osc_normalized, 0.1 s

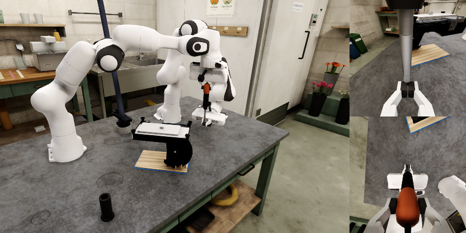R 440 279 347, 1 -2 -100, -93 -35 0, 34. L 436 290 130, 34 -91 -22, -94 -34 -1, 2. Camera 1133 -550 649, -69 60 -41, 65 76 2

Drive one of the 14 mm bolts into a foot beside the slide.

[0.000, 0.000, 0.000, -0.002, 0.000, -0.082, 1.00, 0.000, 0.000, 0.000, 0.000, 0.000, 0.000, 1.00]
